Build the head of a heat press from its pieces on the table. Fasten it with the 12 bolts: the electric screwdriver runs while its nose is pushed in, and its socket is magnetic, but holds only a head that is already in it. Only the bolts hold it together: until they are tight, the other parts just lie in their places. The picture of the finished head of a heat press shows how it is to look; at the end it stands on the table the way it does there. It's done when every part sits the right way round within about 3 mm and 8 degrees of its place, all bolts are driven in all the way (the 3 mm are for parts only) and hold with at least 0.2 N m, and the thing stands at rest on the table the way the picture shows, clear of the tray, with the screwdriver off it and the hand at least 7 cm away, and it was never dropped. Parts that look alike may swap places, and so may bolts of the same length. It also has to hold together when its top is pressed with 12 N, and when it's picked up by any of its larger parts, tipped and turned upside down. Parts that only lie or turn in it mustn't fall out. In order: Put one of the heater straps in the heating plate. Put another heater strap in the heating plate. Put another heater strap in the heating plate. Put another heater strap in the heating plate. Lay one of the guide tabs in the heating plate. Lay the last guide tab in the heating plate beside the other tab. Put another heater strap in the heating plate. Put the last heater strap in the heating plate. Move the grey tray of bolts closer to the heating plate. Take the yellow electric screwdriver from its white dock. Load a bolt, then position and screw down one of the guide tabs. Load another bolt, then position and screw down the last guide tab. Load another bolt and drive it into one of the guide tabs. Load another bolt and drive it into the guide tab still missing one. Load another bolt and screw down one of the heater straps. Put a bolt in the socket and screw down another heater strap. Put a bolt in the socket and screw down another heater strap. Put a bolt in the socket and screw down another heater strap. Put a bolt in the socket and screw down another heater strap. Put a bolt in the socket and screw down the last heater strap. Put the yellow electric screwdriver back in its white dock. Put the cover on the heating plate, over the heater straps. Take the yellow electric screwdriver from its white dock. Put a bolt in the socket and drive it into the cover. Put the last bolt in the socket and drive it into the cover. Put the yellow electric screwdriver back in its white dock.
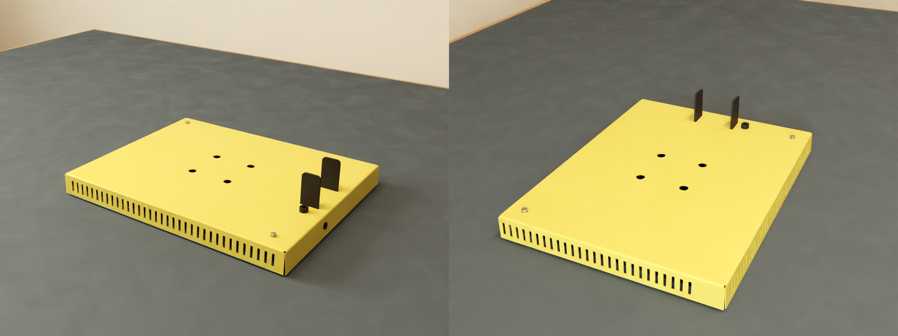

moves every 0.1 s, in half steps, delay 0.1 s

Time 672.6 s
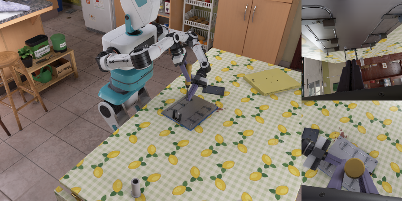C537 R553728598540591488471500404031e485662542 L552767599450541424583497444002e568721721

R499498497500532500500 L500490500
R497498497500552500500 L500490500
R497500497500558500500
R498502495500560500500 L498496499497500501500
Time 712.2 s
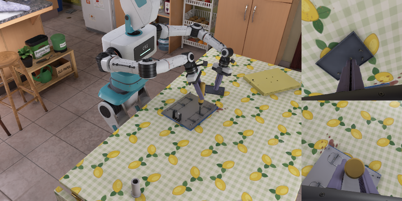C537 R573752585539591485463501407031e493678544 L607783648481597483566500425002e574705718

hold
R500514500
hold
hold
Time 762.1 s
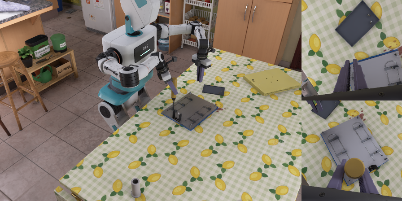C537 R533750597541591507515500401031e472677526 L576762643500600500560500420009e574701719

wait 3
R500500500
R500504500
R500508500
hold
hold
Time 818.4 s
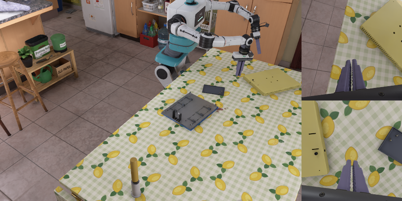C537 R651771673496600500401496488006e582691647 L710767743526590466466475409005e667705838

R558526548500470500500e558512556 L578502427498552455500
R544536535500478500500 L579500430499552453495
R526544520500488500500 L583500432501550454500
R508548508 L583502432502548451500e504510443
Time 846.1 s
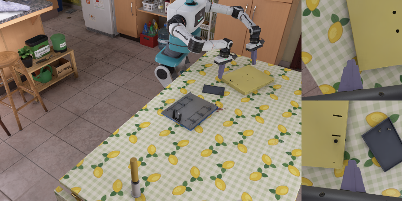C537 R620778679496600499414495450000e564693637 L693777725513598488413506451004e670706806

R550474457501530498540 L476480485511550505540
R564490445501538498540 L473494482513562506540
R571494439502542496540 L470502478512568508540
R571498438503542497540 L473512482508560506540
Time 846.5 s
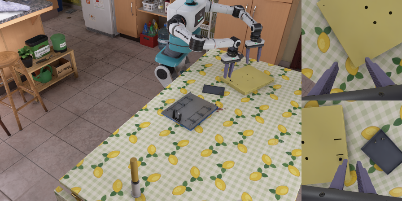C537 R632773668497600501404497472036e566691638 L688773722506600493401505490086e670703801

R572502436503542497540e534502517 L480524487506548505533
R574502437502542496540 L488540492505530504500e494510480
R574500437502542496540 L496550494501514503500
R560510448502536496540 L499546497
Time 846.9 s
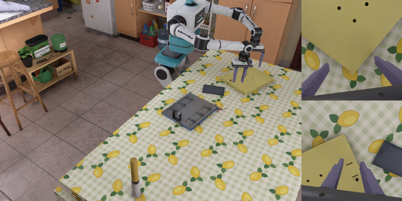C537 R648773654499600504400498504050e574692642 L684779719500600496402501521128e668705795

R544528460501526498540 L497542501
R527542475499516497540 L498524499
R514550489499506497540
R504550495498502499540 L500500500
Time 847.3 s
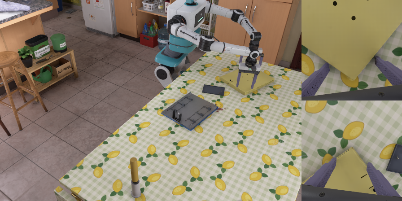C537 R656779646500600506402499521086e582696647 L684787719500600496402501522128e667709794

R503544499498500499540
R501538498498500499526
R501514498500500500500
hold
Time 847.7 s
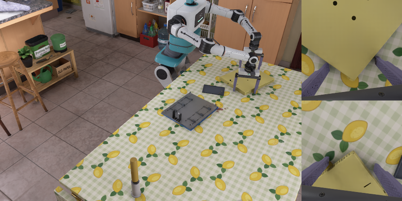C537 R656787646501600505402500522127e583701648 L684787719500600496402501521128e667709794

hold
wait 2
R500500500
hold
hold
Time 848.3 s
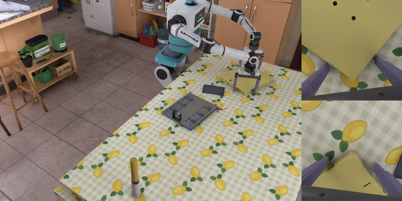C537 R656787646501600505402500522128e583701648 L684787719500600496402501521128e667709794

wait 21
R501502503 L499500497
R503502512503500497500 L500502491497500501500
R506504520505500498500 L498502486495500502500
R507504518504500500500 L494502484
R507502518503500499500 L494502484497500501500
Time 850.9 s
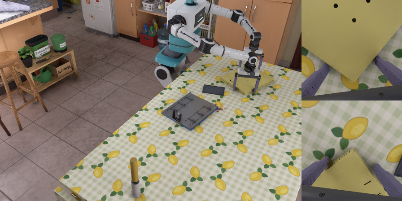C537 R657787648502600507402500522128e583701648 L684787717499600494402500521128e667710793

R508500521 L493502482
R510494526 L490494478
R509478528 L490478478
R511460535505498498490 L487460485493500501490
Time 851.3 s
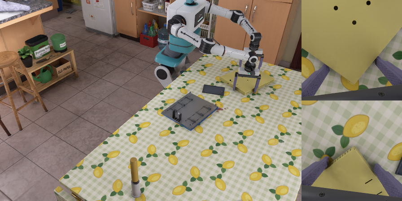C537 R657787649501600506402500522128e584701649 L683787716499600496402500521128e666710792

R508442547508494497490 L481444498491496500490
R505444563508492497490 L469446517491494500490
R500456583507488499500 L458456536491490500500e516480566
R498468598510484498500 L447464551490488502500
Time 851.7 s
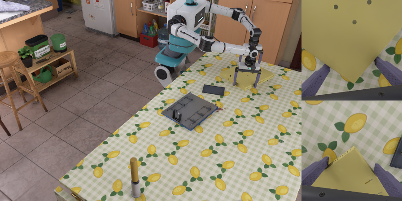C537 R657778653501600504402500520126e582696647 L682779721500600497402501518125e669706798

R498472604512482499500 L445466554490488502495
R497476606512482499500 L445470554490488502500
R497474606512484499505 L444468552490488502500
R496474608512484499500 L443468549490488502500e496488573
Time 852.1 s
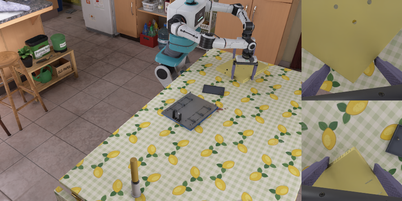C537 R655773668501600504400500509125e583692648 L672774739501600497400501507124e671704816

R498472608512484499500 L444468547490488502500
R499474611512484499500 L446468548488490501500
R499474611512486499500 L447468546487490501500
R498476608513486499500 L448468543487492501500
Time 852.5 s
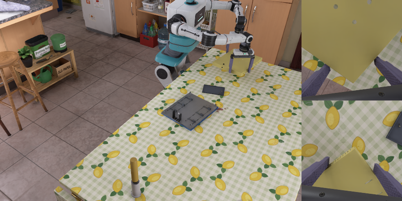C537 R653769683500600503400500497125e586689650 L662769756501600498400501495124e670701832

R495476601513490501500 L453472536487494501500
R494478592513492501500 L463476525487496501500
R496482577513494499500 L473480512487500499500
R497488562 L484484497489502500500
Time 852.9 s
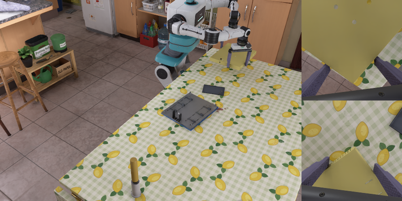C537 R652766695499600503401500488125e590687654 L654765768501600498401501486124e665699846

R499492548
L496492474
hold
hold
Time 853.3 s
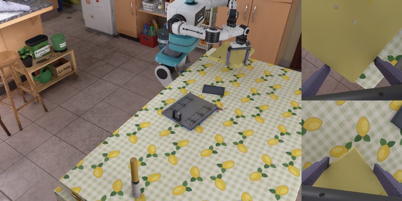C537 R651764700499600503401499486125e591687655 L652763773501600499401501484124e664699848

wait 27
B499500498
R499494532513502499500 L498492466486506498500 B494500491
R492492523513504499500 L497492457486510498500 B487500480
R484492512513508499500 L496492446486512498500e511496474 B480501469
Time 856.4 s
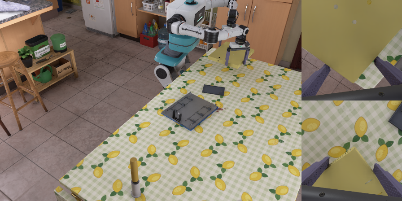C537 R648765699499600503401499488125e589687655 L651764771501600499401501486124e665699847

R480492506512510499500 L492492439487514499500 B474501458
R480492506512510497500 L490492439487516499500 B469501449
R480492506512510497500 L487490440485514500500 B464502441
R483494510512510497500 L484490443484514502500 B459503435
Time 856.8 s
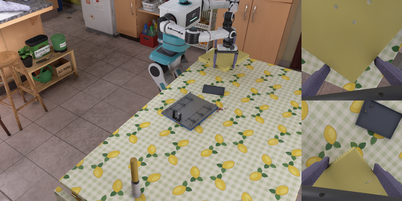C537 R622764687500600503400500508125e560687653 L639764758501600499400501506124e666699832

R487494514512508497500 L482492448486514502500 B456503429
R492492518512508497500 L480492452486512502500 B454503425
R497494521511506494500 L479492458 B453503423
R507492525 L479492464487510505500 B452503423
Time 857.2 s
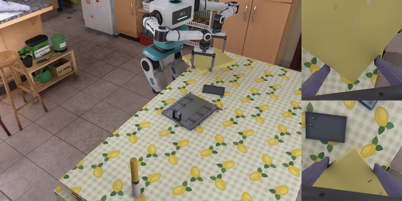C537 R581764683500600503406499535125e513687664 L616764747500600499406501533124e661699811

R514492528 B453504424
R522492529 L482492477 B455504427
R530494531e511498500 L484492482488504508500 B458503431
R537494530510498491500 L486492487 B462502437
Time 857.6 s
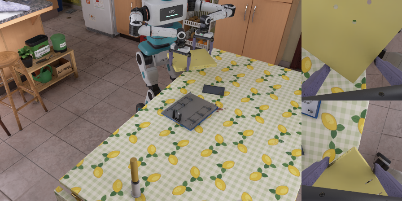C537 R543764691501600503417499556125e472687688 L592763745500600499416501554124e650699796

R543494530509496491500 L486492492488502508500 B466501445
R552496530509496491500 L493494497489500510500 B471501454
R560494529509494491500 L496492498489500510500 B477501463
R565494527509494491500 L500494500490498509500 B484501473
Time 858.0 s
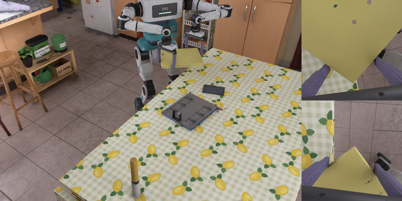C537 R524764701502600503424500565125e450687712 L579763749500600498423501564124e643698791

R567494527509492491500 L500494500490498509500 B491500484
R567494527509492491500 L501494503491498509500 B497500493
R562494528509494491500 L497492501490498509500 B504500493
L488492492490502509500 B511500485
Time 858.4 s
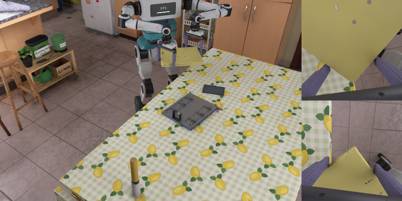C537 R524764705501600503424499565125e450687719 L579763754499600498423501563124e643698795

R522496521509504489500 L474492475490508509500 B517499475
R503498517509508489500 L461492465491512509500 B523499465
R497496516507508490500 L455492464491514509500 B528499455
R499494517507510490500 L454494466491514509500 B533498447
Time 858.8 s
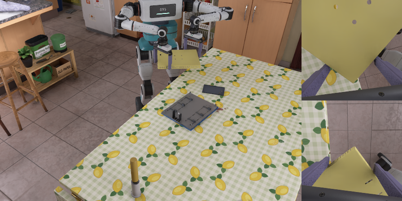C537 R514764697502600503431499572125e444687717 L574763739500600498429501571124e642698778

R501494518508510488500 L454494471491514511500 B538498441
R505494518508508488500 L452492474491512511500 B542498435
R510494517505508489500 L455492478492512512500 B545497430
R512494516505508489500 L456492481492512512500 B548496425
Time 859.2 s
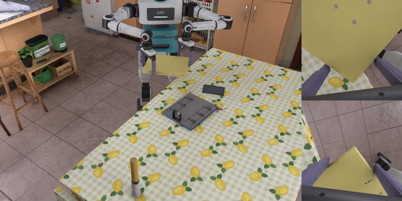C537 R487764682502600502450499586125e423687717 L555763709499600499448501585124e631699735

R515494515504506486500 L456492487494510513500 B550496422
R520494513 L458492490494510513500 B551497421
R526494510501504487500 L463492495 B551497421
B550496422
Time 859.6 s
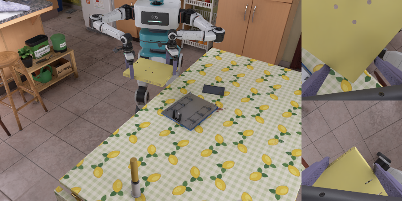C537 R455764672503600501475499597125e401687721 L527763679499600499473501596124e607699686

R534494502 B549496424
R536494498501500487500 L470492504 B547497428
R543492493 L476492505500504515500 B543497432
R547492488499498488500 L482492505500502515500 B539497438
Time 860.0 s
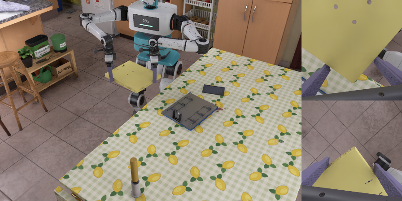C537 R428765668503600501495499600125e383687728 L500763660499600499493501600124e575699646

R549492484497496488500 L483492508498502514500 B536498445
R551494479497496488500 L488492508500500515500 B531499452
R553494473497496488500 L493492506501500513500 B525499460
R556492472497494488500 L495490506501500513500 B519500470
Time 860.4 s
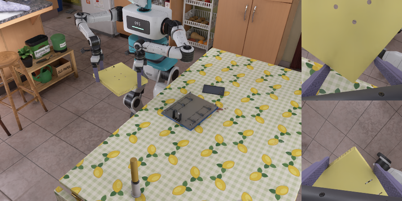C537 R405765666503600501510499599125e373687733 L476764648499600500508501600124e549699622

R555492470497494488500 L497490507501498513500 B513500480
R558494467497494488500e520500470 L500492504502498514500 B507500489
R559492465497492488500 L500492504502498514500e536496507 B505500498
R559492465496492489500e519504467 L502492505501496513500 B511500508
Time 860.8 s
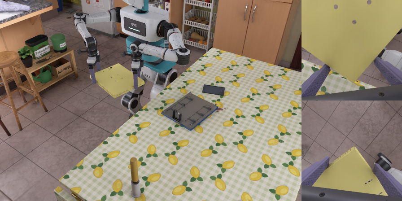C537 R402765662504600501510499600125e371687731 L473764644499600500508500600124e543700615

R559492465496492489500 L501492503501498513500 B522500516
R558500467498494486500 L497498501501498513500 B534501523
R555498470498494486500 L493494501501498513500 B544502530
R557496475499494487500 L492492503501500513500 B552502536
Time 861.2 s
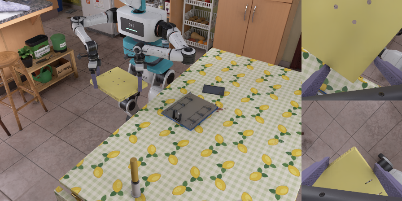C537 R405764643503600500498500600125e370687713 L477763634498600499496501600124e550697612

R555496480499496488500 L489494504501500513500 B558502541
R550496485499496488500 L485494504 B563502544
R548496491 L481492503499502513500 B565502545
R546494494 L479492502 B564503544
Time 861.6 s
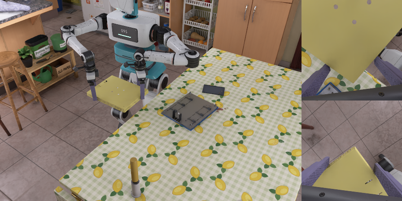C537 R406764609503600501481499598125e363688675 L479763612498600499479501598124e554697602

R542494499501500487500 B561503543
L471494500 B556502540
R532494508501504487500 L466494498496508514500 B550502535
R526494511 L462492496 B542501529
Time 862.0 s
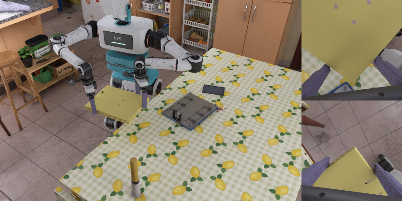C537 R408764581503600502469499595125e357688636 L480763593499600499467500595124e556697591

R523492512502506486500 L459492495494510513500 B532501522
R519492515502508486500 L455492493494512513500 B520500515
R516492518501508487500 L453490492494512513500 B509500507
R516492518501508487500 L452490494494512513500 B502500505
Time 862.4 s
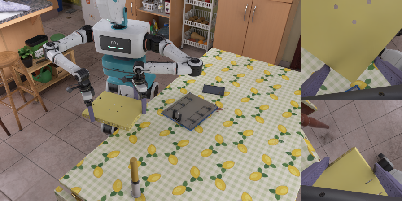C537 R407764565503600502466499594125e353688617 L478764579499600499464501593124e555698582

R522494514 L459492495496510514500 B501500509
R537494505 L471494496496506514500 B503500518
R553494499503498488500 L485494500496502514500 B506500526
R563494497503494488500 L493492501496500514500 B508500534
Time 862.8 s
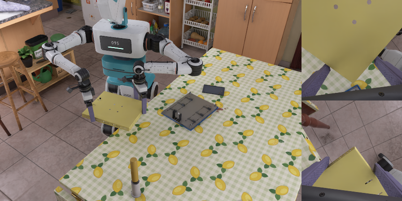C537 R409764563503600502464500593125e352687614 L480763579499600498462501592124e555698582

R564494500503494488500 L495492502494500513500 B509500542
R563496502503494488500 L493492501495500511500 B510501549
R563496506503494488500 L493494501495500511500 B512501555
R562494508506496487500 L494494499492500512500 B513501561
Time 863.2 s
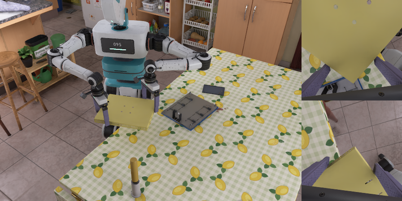C537 R429764553502600502447499585125e364688596 L496763582499600499445501584124e569697596

R558494513506496487500 L490492498492500512500 B514500566
R554494517505496489500 L487492499491500509500 B515501570
R551494518505496489500 L486492496 B515501574
R549494522 L488494492491502509500 B516501578
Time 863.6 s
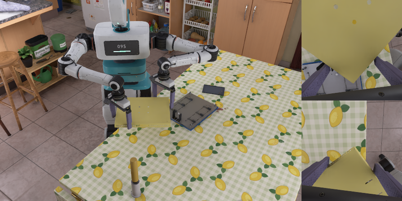C537 R458764544502600503428499569125e385688573 L516763589500600498426501568124e583697619

R546494525509498491500 L486492492 B516501580
R541494527 L485492489490502509500 B517501581
R534496528509500491500 B517501581
R528494530 L482492481 B517501581
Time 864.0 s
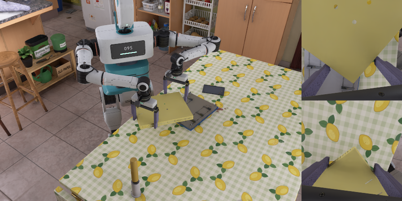C537 R491764543501600503412499547125e413688553 L535763601500600498411501545124e592697648

L483492479 B516502580
B516502579
R517496531 L485494474 B516501576
R511496529511504494500 L483494469488508503500 B515501572
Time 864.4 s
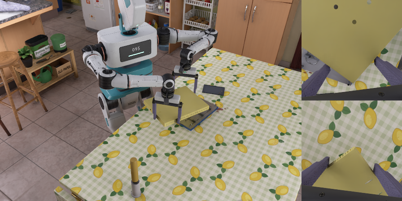C537 R521764549500600503403499524125e443688539 L549763616500600498403501522124e592697676

R504496526 L483492464488510503500 B514501567
R501494527513506495500 L486492463 B513501563
R499494526 L487492459487510501500 B512500557
R498494523512506497500 L488492458487510501500 B510500551
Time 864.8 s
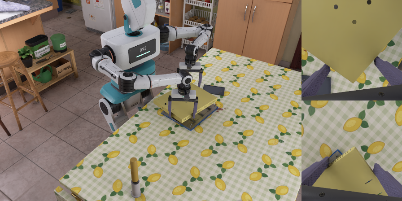C537 R542764557499600503400499506125e468688532 L557763628501600498400501504124e588697696

R495494522512508497500 L490492454487512501500 B509500544
R491494520512508497500 L492492453487512501500 B507501537
R490494517512508497500 L493492451487512501500 B506501529
R488494517512508497500 L491492450487512501500 B504500521
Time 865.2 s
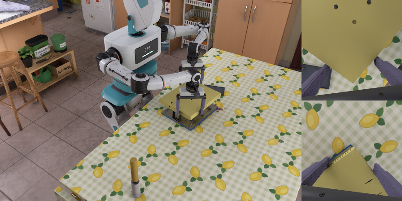C537 R551764562499600503400499498125e483688529 L560763634501600498400501496124e585698706

R487494514512508499500 L490492448487514501500 B503499513
R485494513512508497500 L491492446487514501500 B501500506
R489494515512508497500 L493492447487512501500
R493492521512506497500 L492492453487512501500
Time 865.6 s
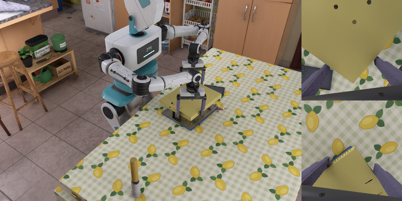C537 R551765560499600503400499500125e485688525 L561763632501600499400501498124e585698705

R498492525 L491492461
R502494529514502498500 L491492465
hold
R508494536
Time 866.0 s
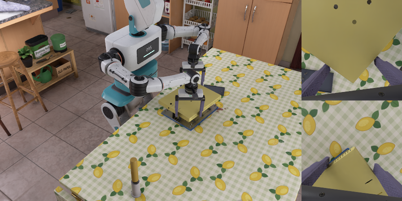C537 R549764558499600504400499502125e482688523 L561763630501600499400501500124e586699702

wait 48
R508496536512502497515 L495494472487506501514
R514496543512500499500 L494496480485504500500
R520498553510496498500 L492496492485502500500
R520508555 L494506493485502500500
